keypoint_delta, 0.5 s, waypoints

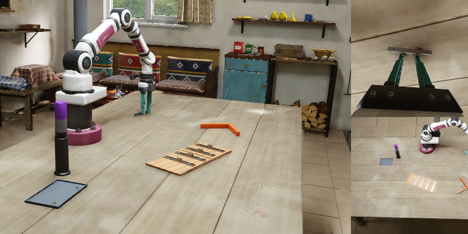R -120 462 1909, 0 100 0, 55 0 84, 32. Camera 1242, 1 25 97, 100 -4 0

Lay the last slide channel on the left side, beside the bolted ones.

R475500518500501500500501500
